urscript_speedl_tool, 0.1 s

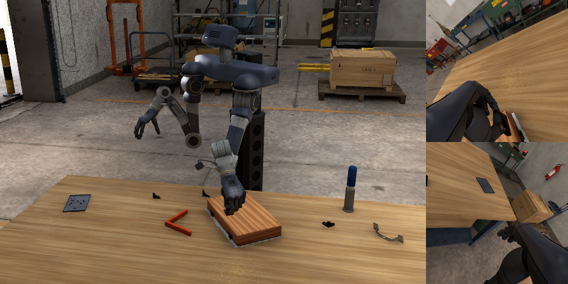R -346 777 2163, 0 100 0, -79 0 -62, 96, tips 15 -12 123, 21 106 124, 4 106 125, -13 107 122, -28 104 102. L 53 815 1407, 0 100 0, -35 0 94, 0, tips 18 -39 106, 19 -51 108, 7 -44 67, -10 -42 59, -22 -41 54. Base. Camera 946, 0 35 93, 100 1 0

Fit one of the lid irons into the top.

speedl(in_tool([0.000, 0.000, 0.000, 0.00, 0.00, 0.00]), a=5) # right
rq_move(0) # right
set_thumb([0.000, 0.000, 0.000]) # right
set_index([0.000, 0.000, 0.000]) # right
set_middle([0.000, 0.000, 0.000]) # right
set_ring([0.000, 0.000, 0.000]) # right
set_little([0.000, 0.000, 0.000]) # right
speedl(in_tool([-0.018, -0.021, -0.004, -0.02, 0.02, -0.04]), a=5) # left
rq_move(255) # left
set_thumb([0.000, 0.000, 0.000]) # left
set_index([0.000, 0.000, 0.000]) # left
set_middle([0.000, 0.000, 0.000]) # left
set_ring([0.000, 0.000, 0.000]) # left
set_little([0.000, 0.000, 0.000]) # left
set_base([0.000, 0.000, 0.00])
